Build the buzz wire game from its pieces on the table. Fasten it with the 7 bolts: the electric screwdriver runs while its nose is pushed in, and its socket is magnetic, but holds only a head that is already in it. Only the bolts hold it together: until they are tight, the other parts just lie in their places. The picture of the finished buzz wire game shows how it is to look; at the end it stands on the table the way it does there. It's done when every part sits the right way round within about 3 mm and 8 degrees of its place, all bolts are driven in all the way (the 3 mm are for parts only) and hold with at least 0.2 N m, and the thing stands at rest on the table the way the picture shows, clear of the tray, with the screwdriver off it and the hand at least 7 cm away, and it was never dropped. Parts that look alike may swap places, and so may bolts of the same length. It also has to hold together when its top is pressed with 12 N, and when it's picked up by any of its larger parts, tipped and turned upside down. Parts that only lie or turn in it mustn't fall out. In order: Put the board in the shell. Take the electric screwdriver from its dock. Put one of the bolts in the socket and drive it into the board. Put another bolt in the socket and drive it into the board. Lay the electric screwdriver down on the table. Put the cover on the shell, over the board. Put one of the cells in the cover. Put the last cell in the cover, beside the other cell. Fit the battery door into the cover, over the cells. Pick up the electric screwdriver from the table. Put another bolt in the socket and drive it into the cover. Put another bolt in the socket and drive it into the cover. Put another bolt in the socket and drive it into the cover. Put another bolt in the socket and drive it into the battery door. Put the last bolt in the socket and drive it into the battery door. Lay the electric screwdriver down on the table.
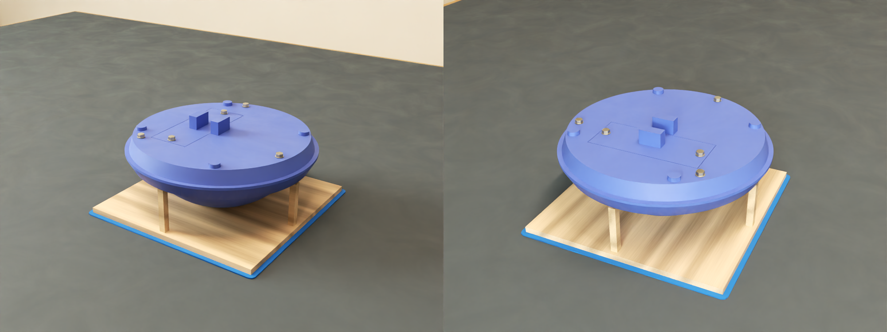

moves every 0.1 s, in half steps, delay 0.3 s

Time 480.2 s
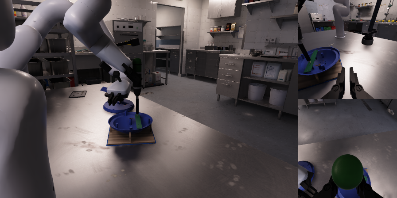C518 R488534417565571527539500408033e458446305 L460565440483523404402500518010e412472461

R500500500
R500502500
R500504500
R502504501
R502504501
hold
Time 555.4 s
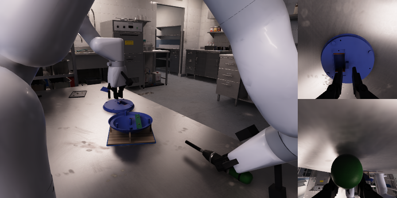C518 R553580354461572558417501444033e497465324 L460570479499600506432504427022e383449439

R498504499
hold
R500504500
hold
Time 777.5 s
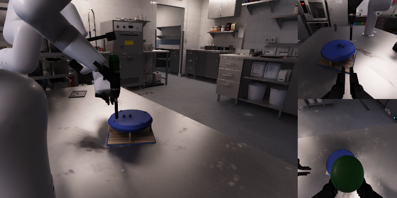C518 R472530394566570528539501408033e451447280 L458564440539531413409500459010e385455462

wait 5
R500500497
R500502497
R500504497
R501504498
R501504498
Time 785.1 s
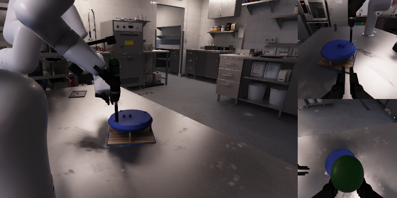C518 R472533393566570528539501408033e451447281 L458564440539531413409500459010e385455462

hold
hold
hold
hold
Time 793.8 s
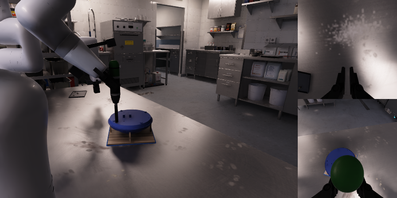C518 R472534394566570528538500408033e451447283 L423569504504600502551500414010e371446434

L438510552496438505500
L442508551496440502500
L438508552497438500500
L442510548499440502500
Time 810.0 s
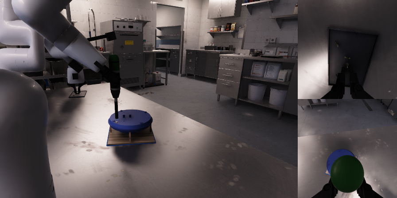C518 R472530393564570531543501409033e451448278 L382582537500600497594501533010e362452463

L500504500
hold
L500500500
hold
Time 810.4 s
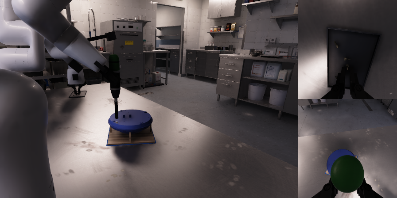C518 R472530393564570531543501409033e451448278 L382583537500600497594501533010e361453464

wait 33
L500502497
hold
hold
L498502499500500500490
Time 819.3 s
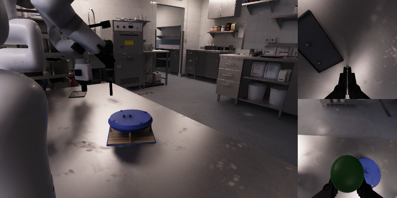C518 R461518428555570546564500423033e453446301 L400573522498600499593501464002e367448449

R498512506501498498500 L561494449505558494500
R499508502 L563492446506560492500
L563494446505560491500
L565494444503560490500
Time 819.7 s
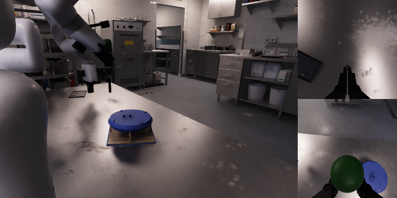C518 R458518435552570549568501426033e454447308 L414572512501600501568500426002e370447442

L562494445503558487500
L560492443504558483500
L556496442501556480500
L551496441499556476500
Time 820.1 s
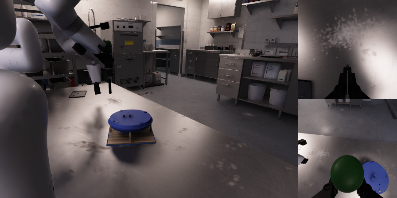C518 R458519435552570549568501427033e454447308 L430570498510599503523500403002e371446434

L543496442497554472500
L539496444493550468500
L535496446488548467500
L532494443485548464500
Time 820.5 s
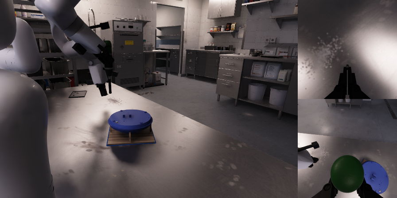C518 R458519435552570549568501427033e454447308 L440570487525597497486500401002e371446431

L530492442480546462500
L527490442475544461500
L521490444471542463500
L516492446467540465500
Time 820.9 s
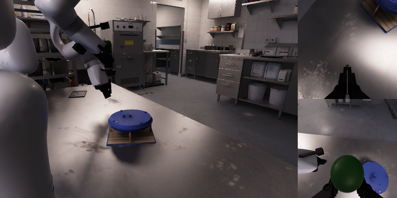C518 R458519435552570549568501427033e454447308 L447569474543587476451500413002e369446431

L515494450466540466500
L512494448463542469500e530526601
L511492449461540472500
L512490448458540475500
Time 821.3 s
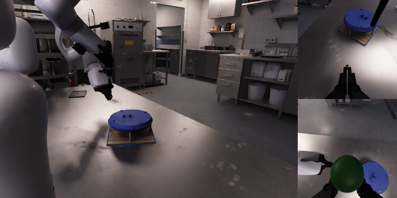C518 R458519435552570549568501427033e454447308 L452567460551562441424501435002e375448446

L512494448460538482500
L514496449471528488500
L514498449480518493500
L513498459490508497500
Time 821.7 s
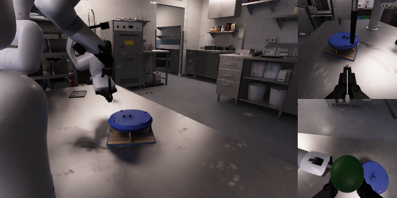C518 R458519435552570549568501427033e454447308 L455565450541536416410501456002e380454462

L507500472
L503500487500500500500
hold
hold
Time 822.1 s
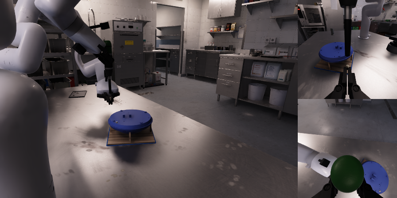C518 R458519435552570549568501427033e454447308 L458564441532523408406500467002e385461471

hold
hold
hold
hold
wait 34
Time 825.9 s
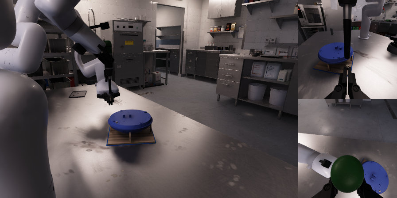C518 R458519435552570549568501427033e454447308 L458564440532523408406500467002e385461471

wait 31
R500502500
R499512502
R499520502
R499518502
R499510502
R500510500 L500498500
R500506500
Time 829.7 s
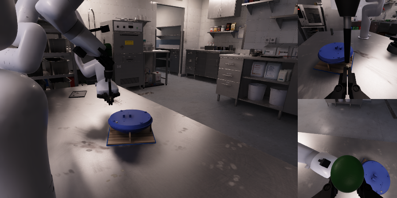C518 R458522436552570549568501427033e454447310 L458564440532523408406500467002e385461471

R500504500
R500502500
R501502498
R500500500
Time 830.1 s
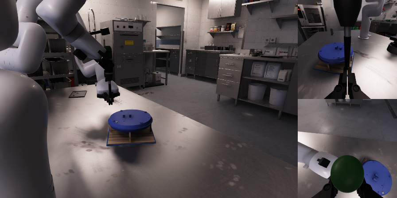C518 R458524436552570549568501427033e454447311 L458564440532523408406500467002e385460471

R500502500
R500504500 L500500500500502500500
L500500500500508500500
L502498501500512500500
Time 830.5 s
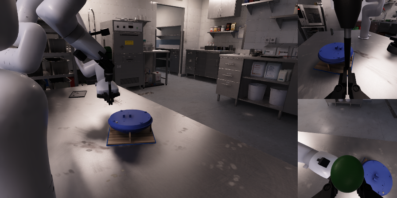C518 R458525436552570549568501427033e454447311 L458564440533523408406500467002e385460471

L503498500500514500500
L503498500498510499500
L503498500498506499500
hold
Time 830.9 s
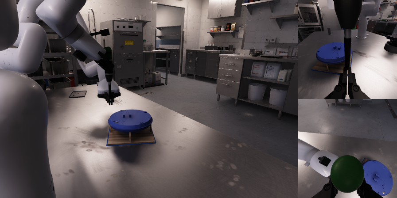C518 R458525436552570549568501427033e454447311 L458564440527524407404500472002e386461472

L500498500
hold
hold
hold
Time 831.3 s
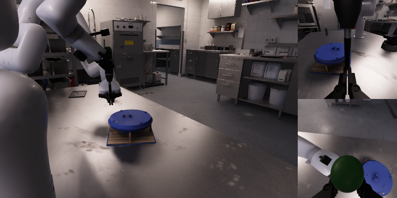C518 R458525436552570549568501427033e454447311 L459565440523524406403500477002e388463473

hold
L500498500500500500514
L500498500500500500504
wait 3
R499488502
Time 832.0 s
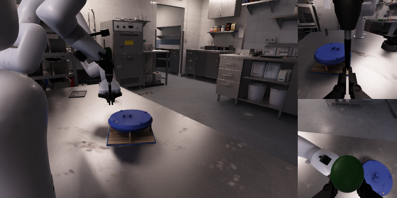C518 R458526436552570549568500427033e454447311 L459564440523524406403500476010e388463473

R500476500
R513476490500508500500
R535492477500520500500
R552508465500528500500
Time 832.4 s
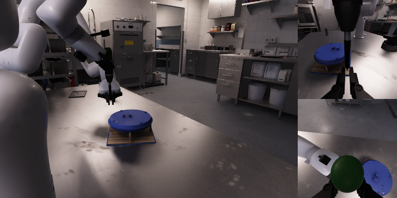C518 R458525436552570549568500427033e454447310 L459564440523524406403500476010e388463473

R559510461501532498500
R552510463500532500500
R544512469500526500500
R532512480500518500500
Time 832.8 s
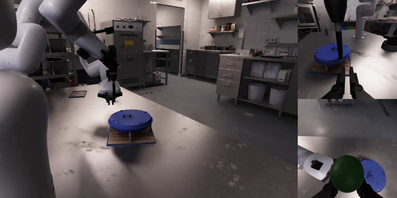C518 R466524430559570540556501417033e454447308 L458564440523524406403500476010e388463473

R519516487500512500500
R508516494
R503514497
R503510500500502500500
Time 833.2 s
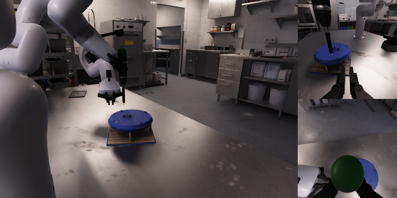C518 R475526425565570530541501409033e455447309 L458564440523524406403500476010e388463473

hold
hold
hold
hold
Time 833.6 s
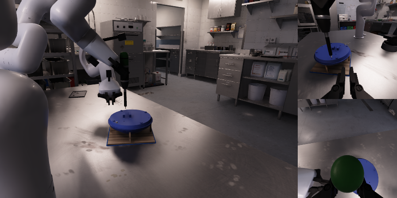C518 R476530424565570528539501408033e455447310 L458564440523524406403500476010e388463473

hold
hold
hold
hold
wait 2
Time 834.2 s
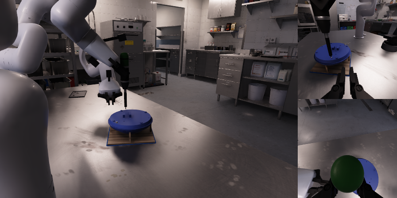C518 R476530424565570528538501408033e455447310 L458564440523524406403500476010e388463473

hold
hold
hold
hold
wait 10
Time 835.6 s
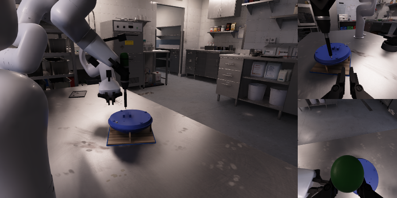C518 R476530424565570528538501408033e455447310 L458564440523524406403500476010e388463473

hold
hold
hold
hold
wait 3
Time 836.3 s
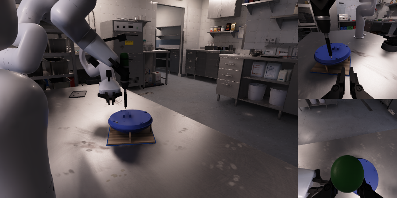C518 R476530424565570528538501408033e455447310 L458564440523524406403500476010e388463473

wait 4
R498502499
hold
R500504500
R502502501
R501504498
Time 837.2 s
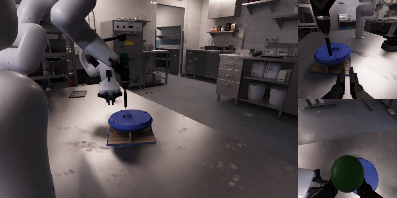C518 R476530424565570528538501408033e455447310 L458564440523524406403500476010e388463473

R500502500
R497502500
hold
R498498499
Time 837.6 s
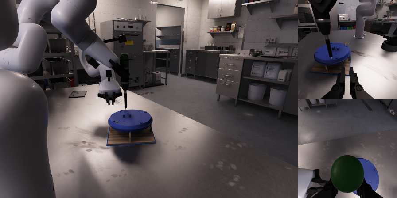C518 R476531424565570528538501408033e455447311 L458564440523524406403500476010e388463473

R500498497
hold
R501498498
R502500501
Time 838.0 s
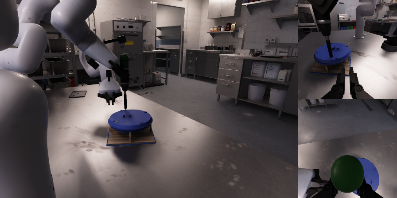C518 R476532424566570528538501408033e455447311 L458564440523524406403500476010e388463473

hold
R500498500
R498498499
R498502499
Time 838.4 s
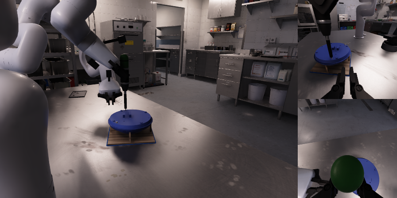C518 R476532424565570528538501408033e455447311 L458564440523524406403500476010e388463473

R498504499
R500504500
R500504500
hold
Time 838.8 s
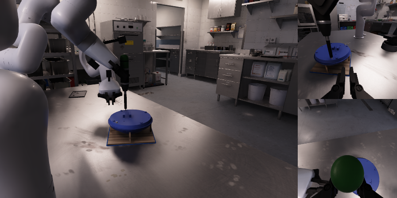C518 R476532424565570528538501408033e455447311 L458564440523524406403500476010e388463473

hold
hold
hold
hold
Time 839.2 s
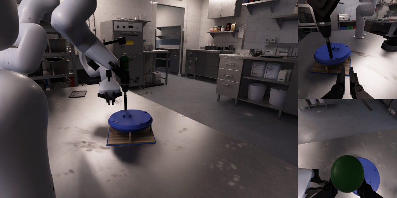C518 R476533424566570528538501408033e455447311 L458564440523524406403500476010e388463473

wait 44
R500504500 L499496507
R500506500 L495490522
R500510500 L491486536506492502500
R500510500 L490488544515480504500
R500510500 L490494544524468509500
R500510500 L487502547533460514500
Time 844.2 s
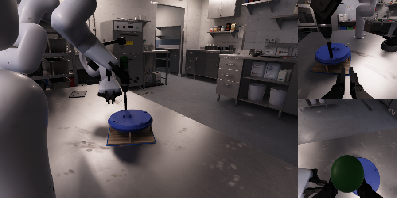C518 R476533424566570528538501408033e455447312 L458563443524524406403500475010e386461472

R500510500 L487506547534456518500
R500510500 L487506547535452521500
L486506548532452524500
R501510498 L487506544531454526500
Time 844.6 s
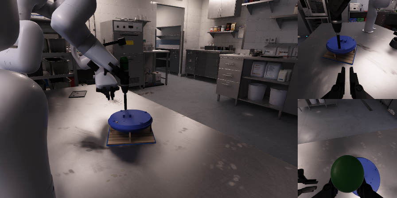C518 R476534424566570528538501408033e455447312 L455562453543544421412500452010e377451455

R501512498 L487506544528454529500
L484506544526452532500
L483506546521450534500
R501512498 L481508544519450534500
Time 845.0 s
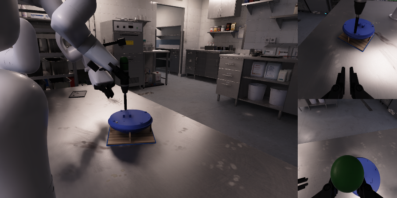C518 R476534424566570528538501408033e455447312 L453563462555565448431500428010e372446439

L480506546514450533500
L476506545512450533500
L476506545507448532500
L474506544504448529500
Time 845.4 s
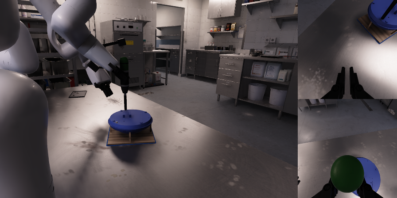C518 R476534424566570528538501408033e455447312 L449565472550584479462499408010e368446426

L471506544501446527500e520504488
L468504544498444524500
L465506541496444520500
L464506540495442519500
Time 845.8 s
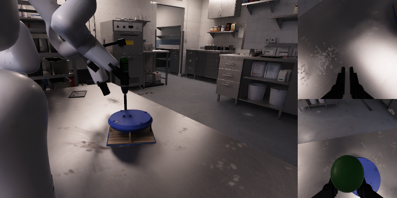C518 R476534424566570528538501408033e455447312 L443566483532595500500500400010e369446423

L461506540493442515500
L459504544493440512500
L457506539492440509500
L458506538495440506500e512500517
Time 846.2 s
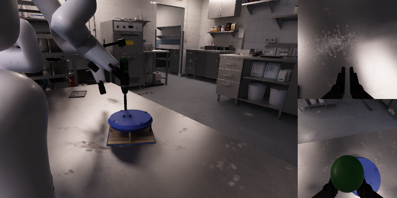C518 R476534424566570528538501408033e455447312 L435567492515599507542500409010e373447423

L457506539495440506500
L457506539493440505500
L457504539495442503500
L454506540496440502500
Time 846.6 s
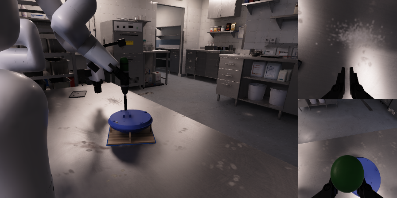C518 R476534424566570528538501408033e455447312 L426569501505600506578500437010e376447427

L455504541496440502500
L455504541494438501500
L460504539496438499500
L461504540497442500500
